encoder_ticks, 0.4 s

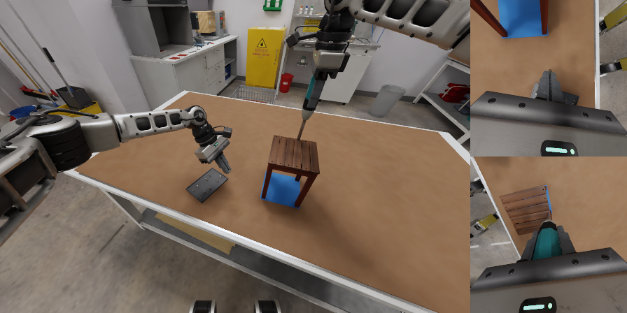R joints 109 30 -96 64 -77 101 -40, 546 -214 340, -1 -1 -100, 96 -28 -1, 34. L joints 81 21 -98 67 -63 68 -88, 492 30 110, -22 -45 -87, -83 55 -7, 2. Torso joints 414. Base. Head 0 44. Camera 121 0 531, 72 0 -70, 0 -100 0
3289,2391,951,2774,1176,3198,1593,34,2970,2289,928,2806,1333,2819,1051,2,414,0,0,2048,2047,2550

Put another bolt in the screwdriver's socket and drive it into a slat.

3286,2391,950,2775,1175,3194,1594,1,2920,2297,1031,2780,1463,2833,1032,0,414,0,0,2048,2047,2549
